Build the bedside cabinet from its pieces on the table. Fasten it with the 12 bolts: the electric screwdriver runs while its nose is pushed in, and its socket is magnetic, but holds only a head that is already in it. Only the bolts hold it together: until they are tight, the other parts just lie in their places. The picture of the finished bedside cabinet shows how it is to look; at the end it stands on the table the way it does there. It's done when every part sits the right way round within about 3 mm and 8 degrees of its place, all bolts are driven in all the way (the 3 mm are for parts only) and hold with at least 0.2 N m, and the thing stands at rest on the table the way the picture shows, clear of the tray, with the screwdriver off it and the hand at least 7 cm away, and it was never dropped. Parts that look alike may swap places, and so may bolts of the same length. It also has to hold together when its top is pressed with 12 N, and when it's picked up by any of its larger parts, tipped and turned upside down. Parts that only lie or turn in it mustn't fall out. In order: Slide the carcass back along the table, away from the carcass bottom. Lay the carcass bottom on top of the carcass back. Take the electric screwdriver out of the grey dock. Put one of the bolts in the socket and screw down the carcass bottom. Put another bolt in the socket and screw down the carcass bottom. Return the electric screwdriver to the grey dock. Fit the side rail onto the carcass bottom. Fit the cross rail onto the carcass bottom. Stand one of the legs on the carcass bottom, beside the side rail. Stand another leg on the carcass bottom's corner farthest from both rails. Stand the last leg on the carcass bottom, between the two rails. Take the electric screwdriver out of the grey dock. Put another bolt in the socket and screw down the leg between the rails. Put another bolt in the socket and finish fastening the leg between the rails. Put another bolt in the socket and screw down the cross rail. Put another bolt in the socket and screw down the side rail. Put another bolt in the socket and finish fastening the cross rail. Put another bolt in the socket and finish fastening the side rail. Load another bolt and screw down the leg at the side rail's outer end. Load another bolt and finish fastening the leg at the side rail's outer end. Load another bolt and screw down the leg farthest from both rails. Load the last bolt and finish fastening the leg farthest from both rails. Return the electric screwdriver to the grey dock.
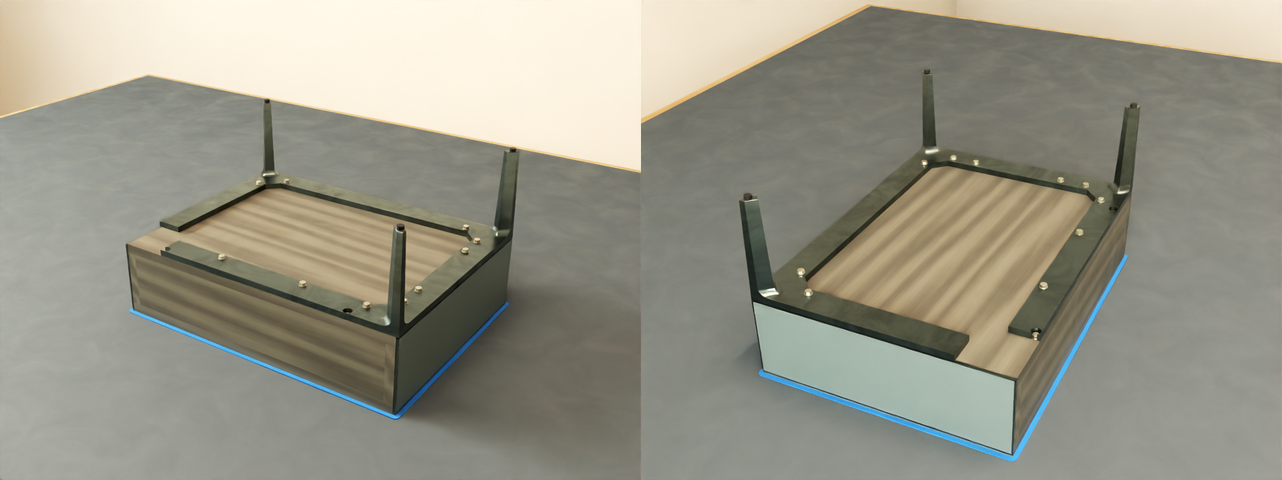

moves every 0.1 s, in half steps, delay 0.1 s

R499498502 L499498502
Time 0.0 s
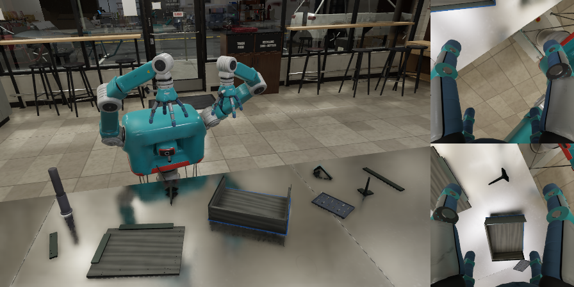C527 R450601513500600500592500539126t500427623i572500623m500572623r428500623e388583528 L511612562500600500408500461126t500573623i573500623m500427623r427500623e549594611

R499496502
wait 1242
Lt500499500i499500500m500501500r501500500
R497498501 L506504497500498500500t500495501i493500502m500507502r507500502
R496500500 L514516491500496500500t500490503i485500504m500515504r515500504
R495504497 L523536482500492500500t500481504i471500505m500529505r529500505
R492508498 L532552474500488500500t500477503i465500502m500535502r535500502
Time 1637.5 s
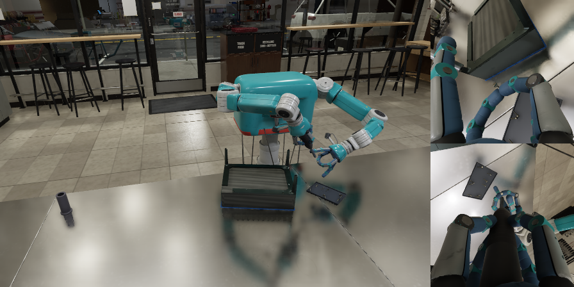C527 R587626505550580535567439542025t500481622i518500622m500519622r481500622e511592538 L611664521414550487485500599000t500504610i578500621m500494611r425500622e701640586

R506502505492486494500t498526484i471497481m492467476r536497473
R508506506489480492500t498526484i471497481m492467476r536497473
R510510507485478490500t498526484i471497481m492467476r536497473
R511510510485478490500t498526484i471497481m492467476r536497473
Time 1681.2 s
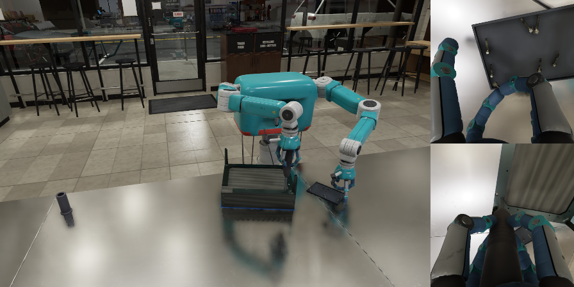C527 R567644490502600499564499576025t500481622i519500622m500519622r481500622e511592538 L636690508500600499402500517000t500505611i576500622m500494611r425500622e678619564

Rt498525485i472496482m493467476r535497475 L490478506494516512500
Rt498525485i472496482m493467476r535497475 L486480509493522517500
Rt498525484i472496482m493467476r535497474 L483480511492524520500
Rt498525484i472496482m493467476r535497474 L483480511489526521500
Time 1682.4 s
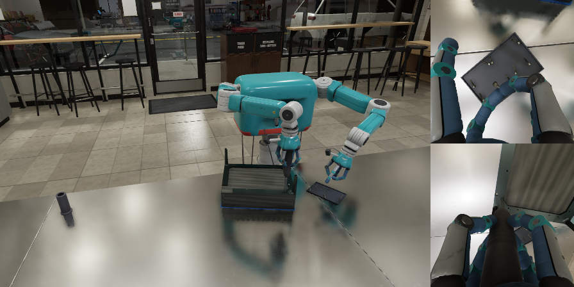C527 R567644490502600499564499576025t500481622i518500622m500519622r481500622e511592538 L625678514457590490431474567000t500505611i576500622m500494611r425500622e694622573

Rt498525484i472496482m493467476r535497474 L482480513484522521500
Rt498525484i472496482m493467476r535497474 L485482512483522520500
Rt498525484i472496482m493467476r535497474 L484480510479520518500
Rt498525484i472496482m493467476r535497474 L483480507479520518500
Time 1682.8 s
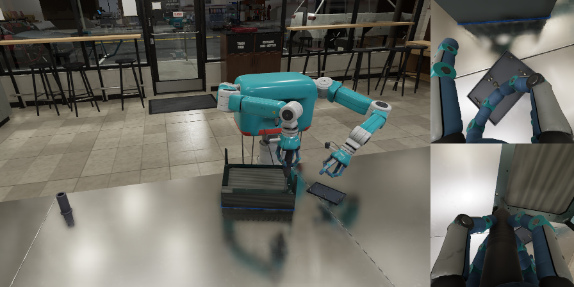C527 R567644490502600499564499576025t500481622i519500622m500519622r481500622e511592538 L620674516440579487449475583000t500505611i576500622m500494611r425500622e699626578

Rt498525484i472496482m493467476r535497474 L485482508478520520500
Rt498525485i472496482m493467476r535497475 L483482511478520520500
Rt498525484i472496482m493467476r535497474 L483482511477518518500
Rt498525484i472496482m493467476r535497474 L481480510477518518500
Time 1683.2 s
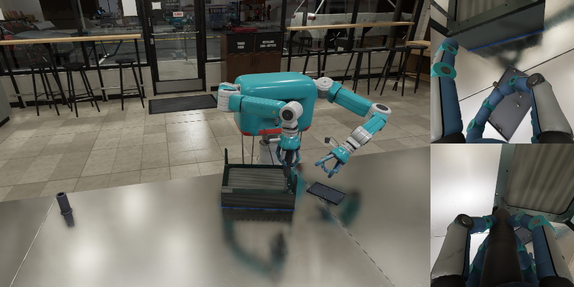C527 R567644490502600499564500576025t500481622i519500622m500519622r481500622e511592538 L617670518429569485464483592000t500505611i576500622m500494611r425500622e700631581

Rt498525484i472496482m493467476r535497474 L481480510478520520500
Rt498525485i472496482m493467476r535497475 L481482510481520519500
Rt498525484i472496482m493467476r535497474 L484482510482518518500
Rt498525484i472496482m493467476r535497474 L487484507484512514500
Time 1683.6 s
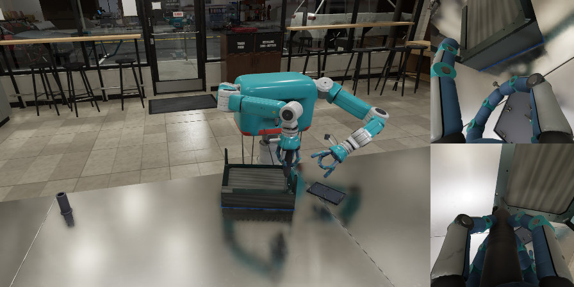C527 R567644490502600499564499576025t500481622i518500622m500519622r481500622e511592538 L612666521417554486481496598000t500505611i576500622m500494611r425500622e701638585

Rt498525484i472496482m493467476r535497474 L493488505489508508500
Rt498525484i472496482m493467476r535497474 L496492503495506504500
Rt498525484i472496482m493467476r535497474
Rt498525485i472496482m493467476r535497475 L500498500500500500500
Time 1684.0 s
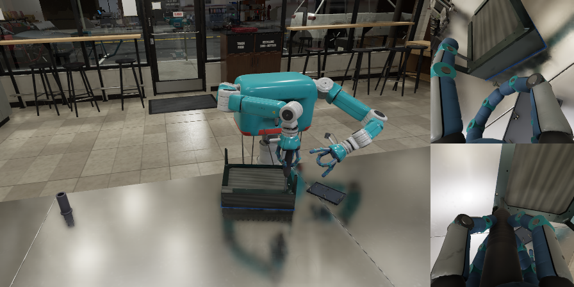C527 R567644490502600499564499576025t500481622i519500622m500519622r481500622e511592538 L611664521414550487485500599000t500505611i576500622m500494611r425500622e700640586

Rt498525484i472496482m493467476r535497474
Rt498525484i472496482m493467476r535497474
Rt498525484i472496482m493467476r535497474
Rt498525484i472496482m493467476r535497474
Rt498525484i472496482m493467476r535497474
Rt498525484i472496482m493467476r535497474
Rt498525484i472496482m493467475r535497474
Rt498525484i472496482m493467475r535497474
Rt498525484i472496482m493467476r535497474
Rt498525484i472496482m493467476r535497474
Rt498525484i472496482m493467476r535497474
Rt498525484i472496482m493467476r535497474
Rt498525484i472496482m493467476r535497474
Rt498525484i472496482m493467476r535497474
Rt498525484i472496482m493467476r535497474
Rt498525484i472496482m493467476r535497474
